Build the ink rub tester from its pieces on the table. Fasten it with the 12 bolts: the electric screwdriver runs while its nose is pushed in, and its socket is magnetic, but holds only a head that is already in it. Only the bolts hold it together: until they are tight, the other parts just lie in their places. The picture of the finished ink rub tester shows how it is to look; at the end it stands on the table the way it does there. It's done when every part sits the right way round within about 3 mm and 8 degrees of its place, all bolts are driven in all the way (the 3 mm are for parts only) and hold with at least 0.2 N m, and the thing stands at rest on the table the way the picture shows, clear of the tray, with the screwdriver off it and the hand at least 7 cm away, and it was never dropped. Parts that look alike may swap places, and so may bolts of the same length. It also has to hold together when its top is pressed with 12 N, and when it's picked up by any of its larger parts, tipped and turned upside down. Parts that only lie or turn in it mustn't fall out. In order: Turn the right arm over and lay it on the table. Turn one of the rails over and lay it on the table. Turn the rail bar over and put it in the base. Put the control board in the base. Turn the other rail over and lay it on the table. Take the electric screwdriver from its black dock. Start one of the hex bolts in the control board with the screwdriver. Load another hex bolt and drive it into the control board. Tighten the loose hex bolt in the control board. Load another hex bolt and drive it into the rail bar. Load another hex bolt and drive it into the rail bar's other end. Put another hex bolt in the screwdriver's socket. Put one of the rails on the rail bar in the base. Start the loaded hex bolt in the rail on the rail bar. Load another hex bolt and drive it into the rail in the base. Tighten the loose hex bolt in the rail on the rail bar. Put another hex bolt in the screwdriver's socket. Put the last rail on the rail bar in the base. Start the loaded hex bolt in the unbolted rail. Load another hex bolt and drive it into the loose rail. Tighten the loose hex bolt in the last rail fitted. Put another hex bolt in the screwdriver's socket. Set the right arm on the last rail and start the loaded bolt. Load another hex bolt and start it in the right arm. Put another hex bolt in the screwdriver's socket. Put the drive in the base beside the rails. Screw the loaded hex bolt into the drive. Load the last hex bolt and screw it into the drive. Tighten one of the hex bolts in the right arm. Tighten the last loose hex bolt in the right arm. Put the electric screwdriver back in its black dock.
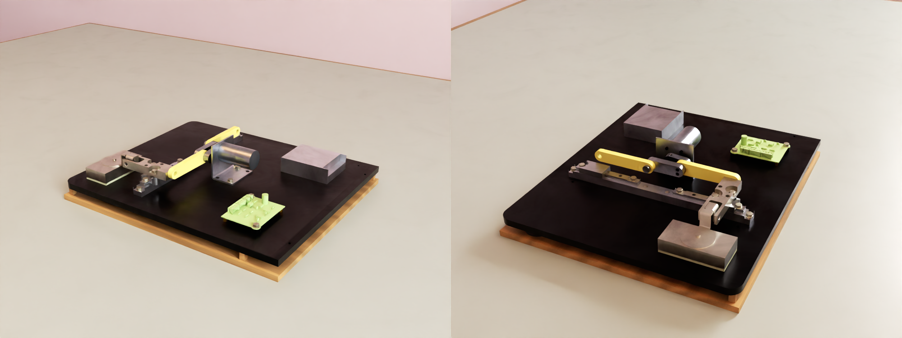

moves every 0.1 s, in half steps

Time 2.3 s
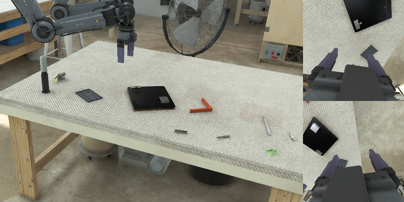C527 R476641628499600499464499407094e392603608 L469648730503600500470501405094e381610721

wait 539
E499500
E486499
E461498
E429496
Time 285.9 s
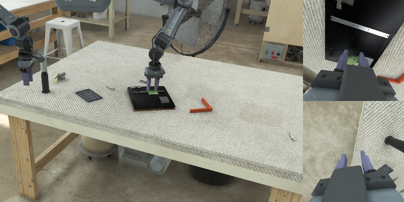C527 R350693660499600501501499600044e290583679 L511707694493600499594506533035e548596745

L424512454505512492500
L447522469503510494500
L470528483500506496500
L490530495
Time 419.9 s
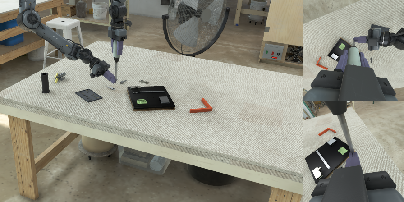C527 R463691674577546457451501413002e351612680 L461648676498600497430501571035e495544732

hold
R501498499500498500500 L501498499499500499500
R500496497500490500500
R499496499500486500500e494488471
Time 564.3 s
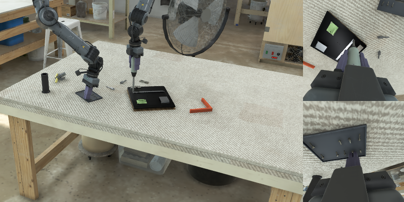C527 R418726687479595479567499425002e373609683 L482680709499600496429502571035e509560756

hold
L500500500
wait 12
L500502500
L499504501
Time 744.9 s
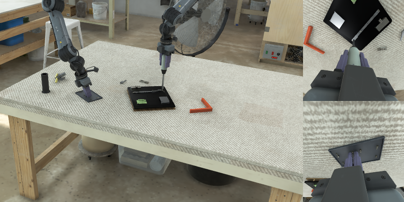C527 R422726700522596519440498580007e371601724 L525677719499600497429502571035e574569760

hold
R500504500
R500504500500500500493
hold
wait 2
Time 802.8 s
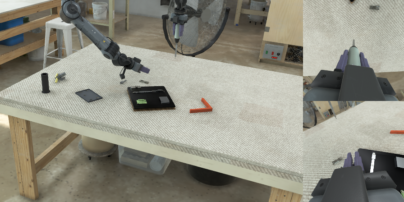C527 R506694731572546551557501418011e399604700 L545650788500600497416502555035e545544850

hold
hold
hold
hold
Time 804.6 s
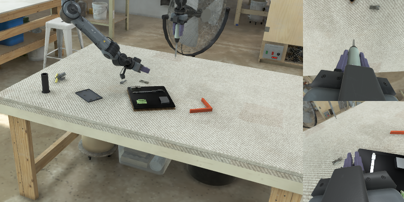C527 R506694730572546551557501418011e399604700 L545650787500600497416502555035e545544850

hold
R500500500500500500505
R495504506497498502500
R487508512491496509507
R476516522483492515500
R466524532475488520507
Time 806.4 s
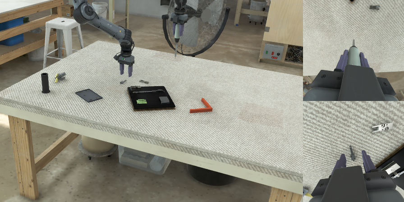C527 R469717759501600501587500452051e415608715 L545650787500600497416502555035e545544850

R492504506494498505500
R497502502497500502504
hold
hold
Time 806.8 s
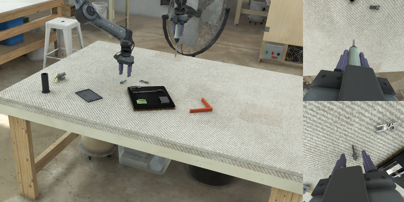C527 R467718760499600498588500452054e416609717 L545650787500600497416502555035e545544850

hold
R500500500500500500497
hold
hold
hold
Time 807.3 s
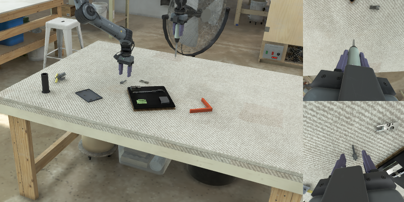C527 R467718760498600498588500452052e416609717 L545650787500600497416502555035e545544850

hold
hold
hold
hold
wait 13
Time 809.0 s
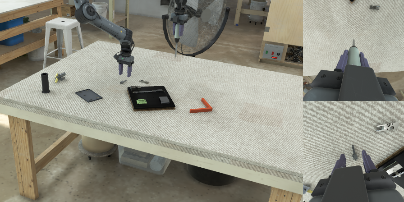C527 R467718760499600498588500452052e416609717 L545650787500600497416502555035e545544850

hold
hold
hold
hold
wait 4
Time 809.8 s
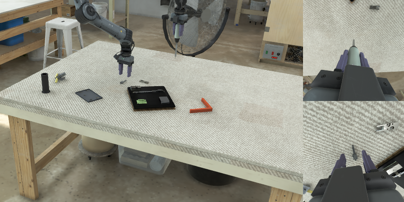C527 R467718760499600498588500452052e416609717 L545650787500600497416502555035e545544850

hold
hold
hold
hold
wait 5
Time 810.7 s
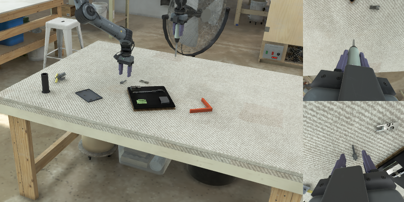C527 R467718760498600498588500452052e416609717 L545650787500600497416502555035e545544850

hold
hold
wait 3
R503500500502500499491
R502504499
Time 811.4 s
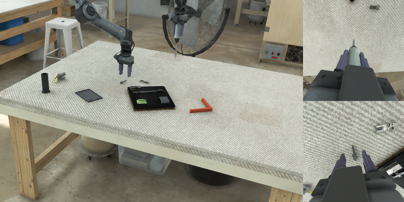C527 R468718760499600499588500452052e416609717 L545650787500600497416502555035e545544850

R500510497500500500471
R502522499
R503532500500500500464
R502532499
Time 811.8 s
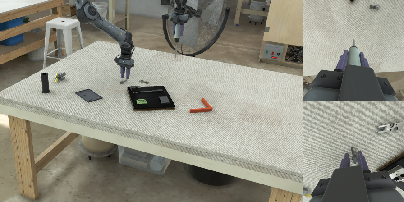C527 R468723759499600498588500452020e417609719 L545650787500600497416502555035e545544850

R500524500
R499518498
R500514500
R500510500
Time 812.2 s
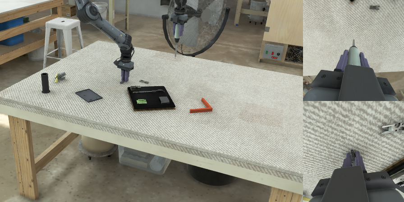C527 R468727759499600499588500452016e418610722 L545650787500600497416502555035e545544850

R500506500
R497504500
R498504501
hold
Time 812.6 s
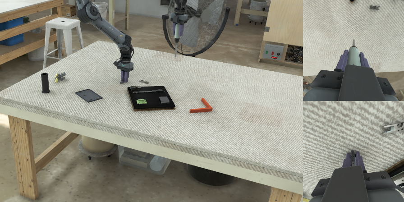C527 R467728759499600498588500452016e419610723 L545650787500600497416502555035e545544850

hold
R502500499500500500484
hold
hold
hold
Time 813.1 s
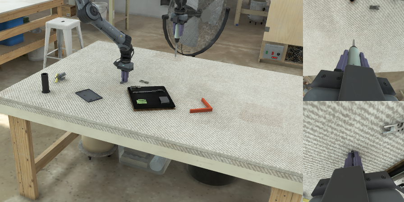C527 R467728759499600499588500452007e419610723 L545650787500600497416502555035e545544850

hold
hold
hold
hold
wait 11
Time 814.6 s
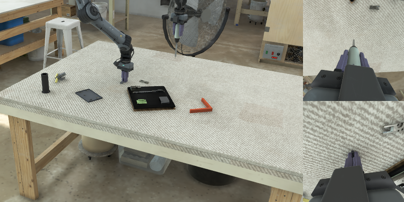C527 R467728759499600499588500452006e419610723 L545650787500600497416502555035e545544850

hold
hold
hold
hold
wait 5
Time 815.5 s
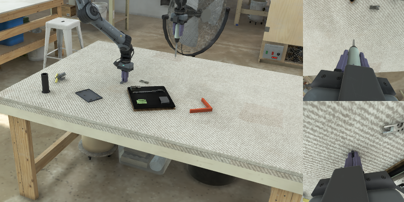C527 R467728759499600499588500452006e419610723 L545650787500600497416502555035e545544850

hold
hold
hold
hold
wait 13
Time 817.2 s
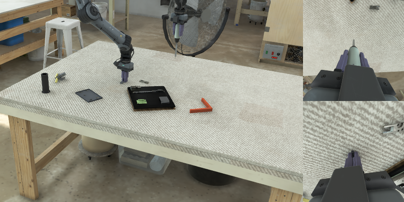C527 R467728759499600499588500452006e419610723 L545650787500600497416502555035e545544850

hold
hold
hold
hold
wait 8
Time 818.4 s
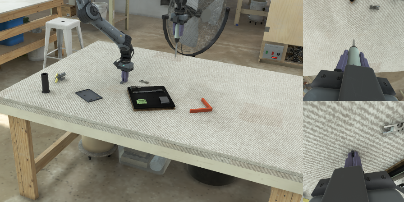C527 R467728759499600499588500452006e419610723 L545650787500600497416502555035e545544850

R500492500e503496493
R498482501
R500468503
R501454504
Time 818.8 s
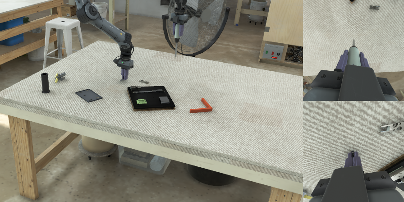C527 R467723760499600499588500452006e418609720 L545650787500600497416502555035e545544850

R500440503
R499434498
R499438498
R502448499
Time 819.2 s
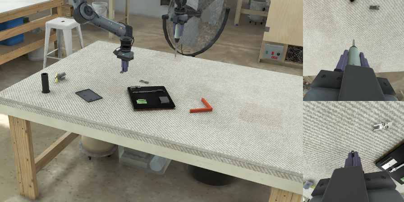C527 R467709760499600499588500452006e414608714 L545650787500600497416502555035e545544850

R502464499
R503478500
hold
R501496502
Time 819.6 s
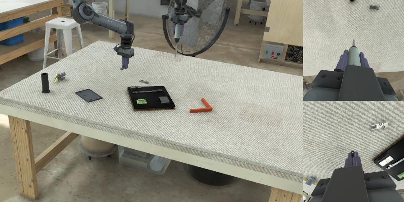C527 R467705760499600498588500452006e413608714 L545650787500600497416502555035e545544850

hold
R500500500
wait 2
B501499500
B508494500
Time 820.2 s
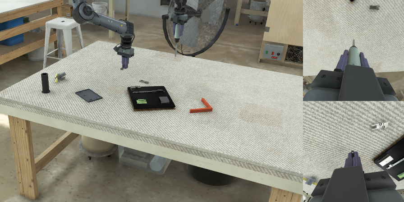C527 R467705760499600499588500452006e413608713 L545650787500600497416502555035e545544850

B521486500
B533478500
B541472501
B543471501
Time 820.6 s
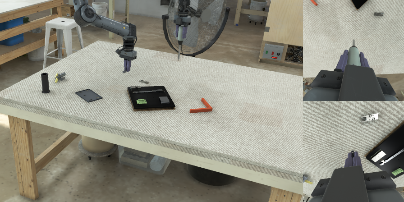C527 R473705745499600498588500453006e419608699 L551650773500600497416502555035e550544835

B541472500
B533477500
B522485501
B509494500
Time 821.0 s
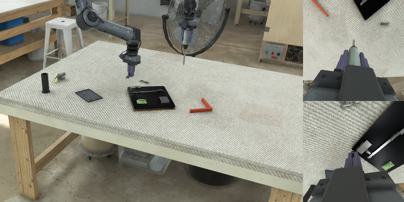C527 R479705727499600498588500453006e425608682 L557650755500600497416502555035e556544818

hold
hold
hold
hold
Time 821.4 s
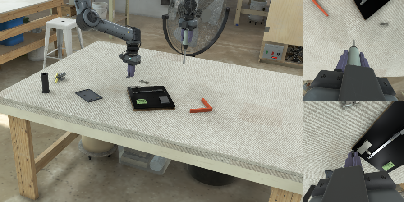C527 R479705728499600498588500453006e425608682 L557650756500600497416502555035e556544818

hold
hold
hold
hold
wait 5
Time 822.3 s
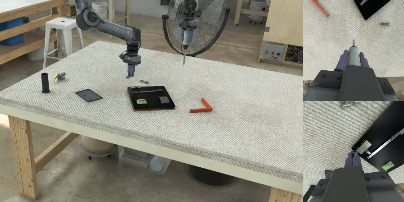C527 R479705728499600498588500453006e425608682 L557650756500600497416502555035e556544818

hold
hold
R503500498500504500500
R510502493500508500500
R516504484500518500500
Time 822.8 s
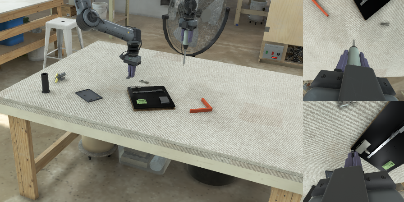C527 R480705727499600499586500448006e425608682 L557650756500600497416502555035e556544818

R521506475499530498500
R528510467499542498500
R536512464500550497500
R541512461500554497500
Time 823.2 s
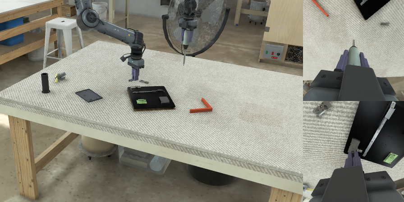C527 R486708720499600499564500423006e425609683 L557650756500600497416502555035e556544818

R541512458500554497500
R538512458500554497500
R535512460499552498500
R529518469499542498500
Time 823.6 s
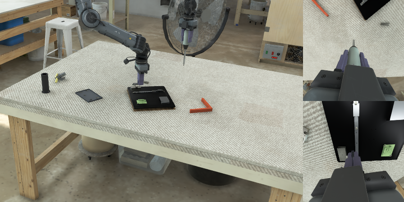C527 R494711711500600499529499404006e426609685 L557650755500600497416502555035e556544818

R520530480499526498500
R512534489499512498500
R506528498
R501520502
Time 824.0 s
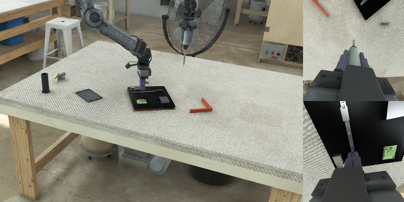C527 R496717709500600499520499402006e430609688 L557650756500600497416502555035e556544818

hold
hold
hold
hold
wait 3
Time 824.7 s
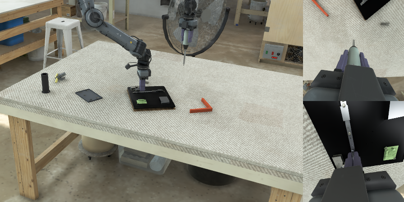C527 R496718709501600499520498402006e430609688 L557650756500600497416502555035e556544818

hold
hold
hold
hold
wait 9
